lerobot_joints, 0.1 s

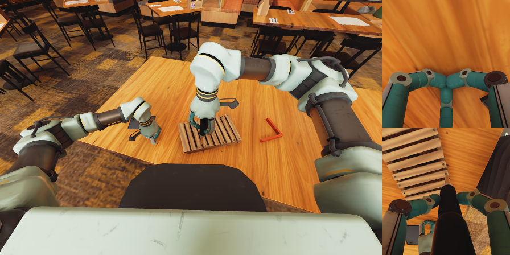R joints 90 20 -81 118 -128 122 86, 391 -36 214, 0 0 -100, -87 50 0, 22, tips 0 -17 146, 21 13 146, -14 8 146. L joints 60 43 -79 106 -146 104 109, 454 215 2, 0 0 -100, 17 99 0, 1, tips 0 8 130, 6 -3 133, -9 -5 133. Torso joints 342. Base. Camera 99 3 607, 58 1 -81, 2 -100 0
{"right_j1.pos": 89.9, "right_j2.pos": 19.8, "right_j3.pos": -80.7, "right_j4.pos": 117.6, "right_j5.pos": -128.1, "right_j6.pos": 121.7, "right_j7.pos": 86.2, "right_grip.pos": 16, "right_thumb_x.pos": 0.0, "right_thumb_y.pos": -17.2, "right_thumb_z.pos": 146.2, "right_index_x.pos": 20.6, "right_index_y.pos": 12.7, "right_index_z.pos": 146.4, "right_middle_x.pos": -13.9, "right_middle_y.pos": 7.5, "right_middle_z.pos": 146.4, "left_j1.pos": 60.4, "left_j2.pos": 43.0, "left_j3.pos": -79.0, "left_j4.pos": 105.7, "left_j5.pos": -146.1, "left_j6.pos": 104.2, "left_j7.pos": 108.8, "left_grip.pos": 1, "left_thumb_x.pos": 0.0, "left_thumb_y.pos": 8.4, "left_thumb_z.pos": 130.5, "left_index_x.pos": 5.7, "left_index_y.pos": -3.5, "left_index_z.pos": 132.5, "left_middle_x.pos": -8.8, "left_middle_y.pos": -5.0, "left_middle_z.pos": 132.7, "t1.pos": 342.2, "forward.pos": 0.0, "left.pos": 0.0, "turn_left.pos": 0.0}

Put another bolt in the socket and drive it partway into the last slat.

{"right_j1.pos": 90.0, "right_j2.pos": 19.7, "right_j3.pos": -80.7, "right_j4.pos": 117.5, "right_j5.pos": -128.0, "right_j6.pos": 121.8, "right_j7.pos": 86.1, "right_grip.pos": 5, "right_thumb_x.pos": 1.0, "right_thumb_y.pos": 2.8, "right_thumb_z.pos": 135.2, "right_index_x.pos": -6.5, "right_index_y.pos": -3.2, "right_index_z.pos": 128.4, "right_middle_x.pos": 11.0, "right_middle_y.pos": -2.6, "right_middle_z.pos": 130.4, "left_j1.pos": 60.3, "left_j2.pos": 43.1, "left_j3.pos": -79.1, "left_j4.pos": 105.5, "left_j5.pos": -146.1, "left_j6.pos": 104.0, "left_j7.pos": 108.6, "left_grip.pos": 7, "left_thumb_x.pos": 0.0, "left_thumb_y.pos": 13.4, "left_thumb_z.pos": 130.9, "left_index_x.pos": 9.0, "left_index_y.pos": -4.8, "left_index_z.pos": 132.6, "left_middle_x.pos": -12.9, "left_middle_y.pos": -7.1, "left_middle_z.pos": 132.7, "t1.pos": 342.2, "forward.pos": 0.0, "left.pos": 0.2, "turn_left.pos": 0.0}
